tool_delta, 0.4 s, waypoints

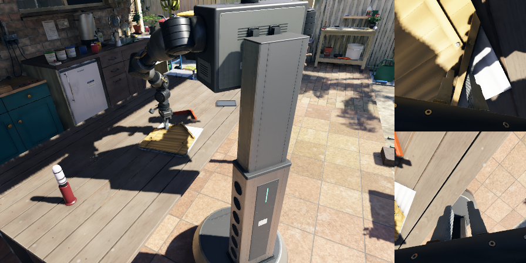R 186 531 1374, 0 100 0, 93 0 38, 25. L -222 735 1299, -1 100 -1, -42 0 91, 22. Base. Camera 767, -2 51 86, 100 4 0

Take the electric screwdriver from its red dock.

R500500500 L501500496 B500500500
